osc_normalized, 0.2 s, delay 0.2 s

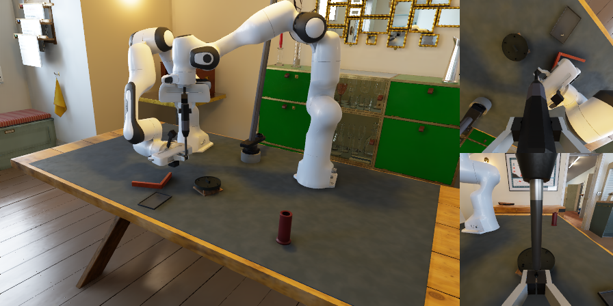R 400 -101 114, 0 100 0, 100 0 0, 2. L 400 -91 323, 0 0 -100, 64 -77 0, 32. Camera 1394 772 633, -79 -51 -35, -55 83 3

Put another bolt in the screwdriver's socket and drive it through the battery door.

[0.000, -0.001, 0.015, 0.000, 0.000, 0.000, 1.00, 0.000, 0.000, 0.000, 0.000, 0.000, 0.000, 1.00]
